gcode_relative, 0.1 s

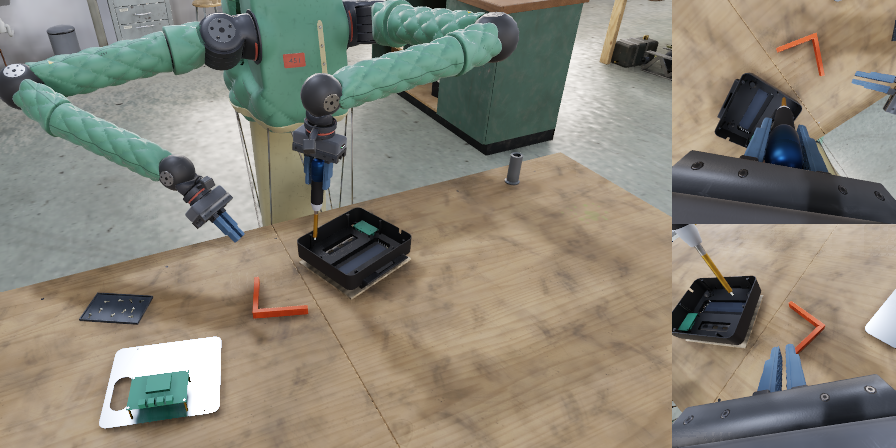R 611 -375 150, 57 48 -67, 64 -77 -1, 7. L 690 -186 298, -7 -6 -100, -76 -64 9, 34. Camera 1693 -548 913, -76 31 -57, 39 92 -2

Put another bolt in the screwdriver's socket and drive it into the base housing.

T1 G91 G1 X0.0 Y0.0 Z0.0 A0.0 B0.0 C0.0 S8.6
T2 G91 G1 X0.0 Y5.3 Z-15.8 A0.6 B-1.0 C0.1 S0.1
